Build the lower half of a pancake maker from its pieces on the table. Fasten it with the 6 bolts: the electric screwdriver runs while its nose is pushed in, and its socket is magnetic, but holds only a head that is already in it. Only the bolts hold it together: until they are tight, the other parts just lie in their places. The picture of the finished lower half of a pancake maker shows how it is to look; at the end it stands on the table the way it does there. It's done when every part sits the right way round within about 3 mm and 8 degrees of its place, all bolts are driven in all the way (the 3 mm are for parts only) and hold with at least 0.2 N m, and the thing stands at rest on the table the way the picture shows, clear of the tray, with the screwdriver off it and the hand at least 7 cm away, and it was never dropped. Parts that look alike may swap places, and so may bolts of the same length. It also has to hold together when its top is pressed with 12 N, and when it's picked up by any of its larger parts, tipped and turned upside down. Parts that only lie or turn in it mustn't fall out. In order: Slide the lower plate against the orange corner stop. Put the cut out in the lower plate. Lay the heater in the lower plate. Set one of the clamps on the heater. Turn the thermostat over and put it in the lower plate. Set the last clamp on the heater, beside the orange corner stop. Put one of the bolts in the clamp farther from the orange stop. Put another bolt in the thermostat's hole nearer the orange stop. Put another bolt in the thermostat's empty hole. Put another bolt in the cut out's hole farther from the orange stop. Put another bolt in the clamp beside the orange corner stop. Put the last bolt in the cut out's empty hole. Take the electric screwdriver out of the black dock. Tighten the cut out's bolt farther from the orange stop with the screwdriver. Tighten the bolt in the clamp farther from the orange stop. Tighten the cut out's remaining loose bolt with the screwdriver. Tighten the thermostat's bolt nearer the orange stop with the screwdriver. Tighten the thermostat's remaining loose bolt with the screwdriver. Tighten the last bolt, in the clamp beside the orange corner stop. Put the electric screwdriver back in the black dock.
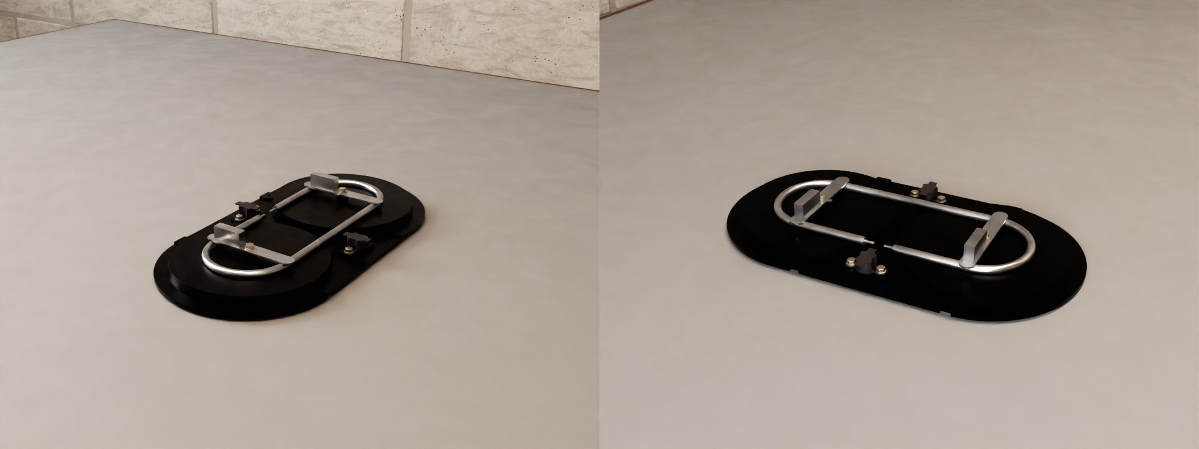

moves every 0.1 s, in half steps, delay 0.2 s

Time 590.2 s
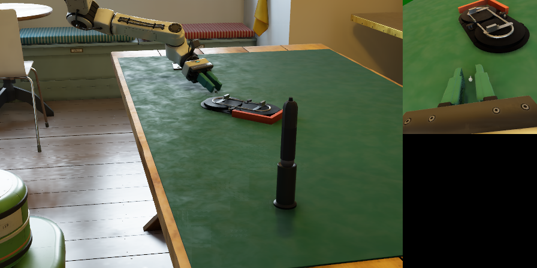C521 R512647748562540433426500432022e395593785

hold
hold
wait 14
R500500500500502500500
R499504502499506497500
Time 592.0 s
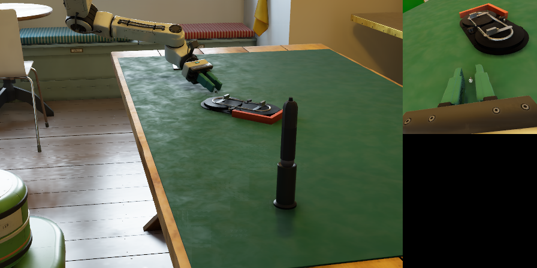C521 R512647748562539432426500433022e395594785

R499506504495508496500
hold
hold
hold
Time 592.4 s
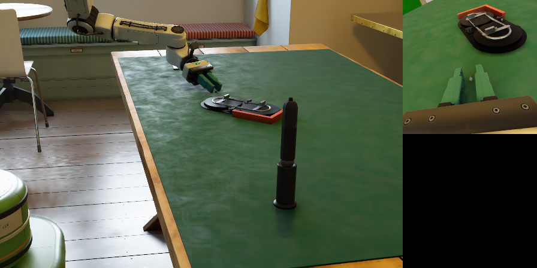C521 R512648748560537429424500435022e396595784

hold
hold
hold
R500498500500502500500
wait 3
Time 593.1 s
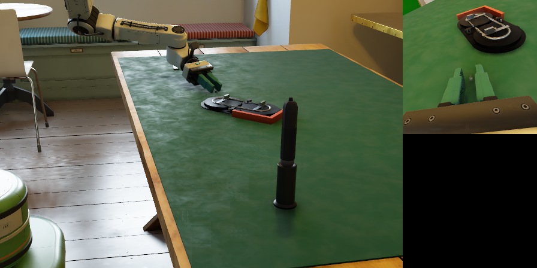C521 R512648748559537428423500436022e397596783

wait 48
R499500502
hold
hold
hold
hold
